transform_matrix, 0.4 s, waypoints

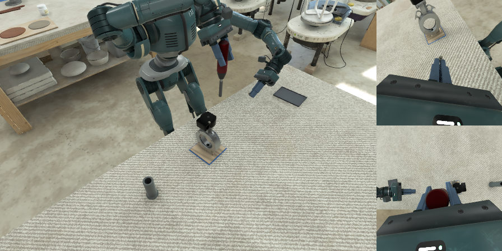R 504 -97 421, 49 9 -87, 17 -98 0, 35. L 490 109 152, -1 -81 -59, -83 33 -44, 3. Base. Camera 976 -605 836, -56 40 -73, 62 78 -5
right matrix: 0.853 0.175 0.492 0.504 0.151 -0.985 0.087 -0.097 0.500 0.000 -0.866 0.421; gripper: 0.035
left matrix: -0.553 -0.833 -0.006 0.490 -0.490 0.331 -0.806 0.109 0.674 -0.443 -0.591 0.152; gripper: 0.003
base: 0.000 0.000 0.000

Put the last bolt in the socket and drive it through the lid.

right matrix: 0.857 0.173 0.485 0.504 0.151 -0.985 0.085 -0.097 0.493 0.001 -0.870 0.421; gripper: 0.000
left matrix: -0.246 -0.969 -0.007 0.486 -0.309 0.086 -0.947 0.023 0.919 -0.231 -0.321 0.182
